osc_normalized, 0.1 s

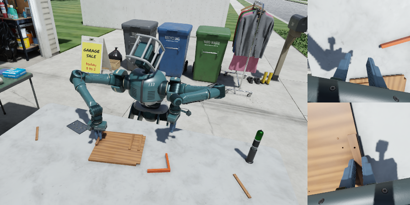R 453 -194 41, 0 -1 -100, 17 -99 1, 14. L 350 271 151, 0 0 -100, 98 -18 0, 34. Base. Camera 1360 396 930, -83 -21 -51, -27 96 4

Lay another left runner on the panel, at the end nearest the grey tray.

[0.000, 0.002, -0.004, 0.000, 0.000, 0.000, 0.99, 0.000, 0.000, 0.000, 0.000, 0.000, 0.000, 0.38, 0.000, 0.000, 0.000]
